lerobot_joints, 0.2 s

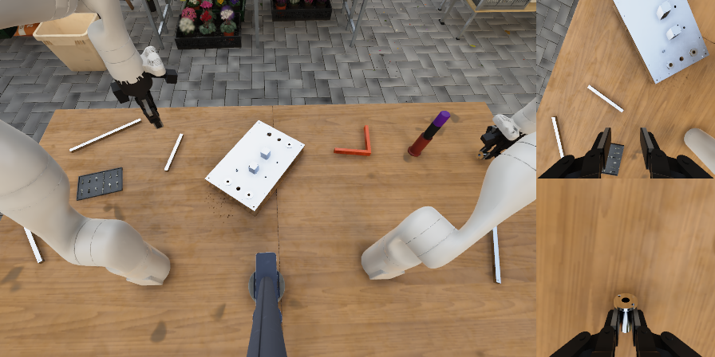R joints -57 53 -9 73 9 54 145, 422 -793 43, 0 0 -100, 99 16 0, 15. L joints 4 9 0 104 -1 67 61, 411 295 268, -1 -2 -100, -90 -43 1, 39. Camera -94 -2 808, 49 -1 -87, -2 -100 0
{"right_j1.pos": -57.0, "right_j2.pos": 53.5, "right_j3.pos": -9.5, "right_j4.pos": 73.5, "right_j5.pos": 9.4, "right_j6.pos": 53.7, "right_j7.pos": 144.9, "right_grip.pos": 17, "left_j1.pos": 4.0, "left_j2.pos": 9.1, "left_j3.pos": -0.3, "left_j4.pos": 104.2, "left_j5.pos": -1.4, "left_j6.pos": 67.0, "left_j7.pos": 60.7, "left_grip.pos": 45}

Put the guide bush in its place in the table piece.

{"right_j1.pos": -57.2, "right_j2.pos": 50.9, "right_j3.pos": -10.2, "right_j4.pos": 73.8, "right_j5.pos": 8.8, "right_j6.pos": 56.5, "right_j7.pos": 144.8, "right_grip.pos": 0, "left_j1.pos": 6.4, "left_j2.pos": 9.9, "left_j3.pos": -0.1, "left_j4.pos": 102.7, "left_j5.pos": -3.3, "left_j6.pos": 68.2, "left_j7.pos": 47.9, "left_grip.pos": 45}
